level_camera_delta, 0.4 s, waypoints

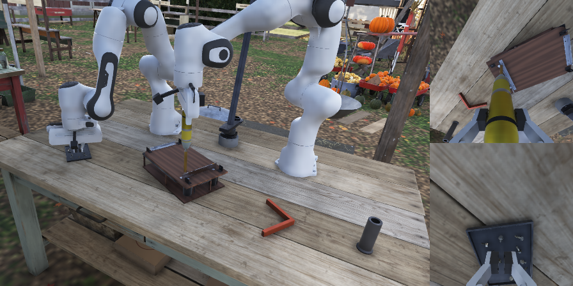R -536 611 1116, 0 100 0, -95 0 -33, 6. L -63 346 897, 1 100 0, -25 1 97, 34. Camera 648, 3 43 90, 100 -8 0

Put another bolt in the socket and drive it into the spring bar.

R500518501500500500502 L497509503500500500466
